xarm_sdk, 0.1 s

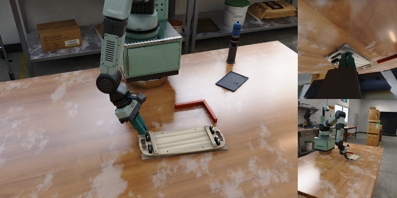R 394 -139 804, 29 42 -86, -79 62 3, 6. Camera 1178 -361 1541, -77 24 -59, 30 95 0
arm.set_servo_cartesian([394.1, -138.6, 803.8, 177.8, 30.8, -129.1])
arm.set_gripper_position(56)

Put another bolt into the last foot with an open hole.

arm.set_servo_cartesian([394.1, -138.6, 802.2, 177.8, 30.8, -129.1])
arm.set_gripper_position(45)
